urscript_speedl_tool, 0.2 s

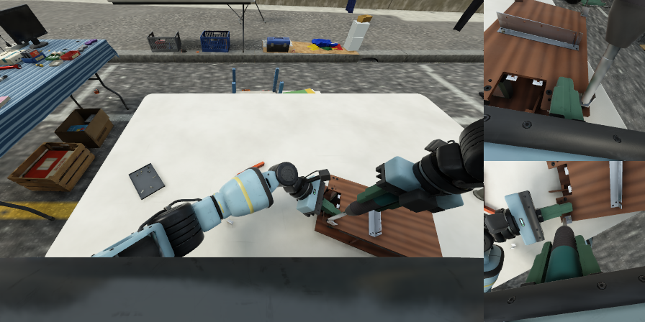R 296 367 172, -20 97 11, 89 22 -39, 32. L 287 515 205, 82 45 -37, -41 0 -91, 0. Base. Camera 609, 0 78 62, 100 0 0

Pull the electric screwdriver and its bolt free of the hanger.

speedl(in_tool([0.001, -0.026, -0.001, -0.11, 0.00, 0.00]), a=5) # right
rq_move(254) # right
speedl(in_tool([0.000, 0.000, 0.000, 0.00, 0.00, 0.00]), a=5) # left
rq_move(255) # left
set_base([0.000, 0.000, 0.00])
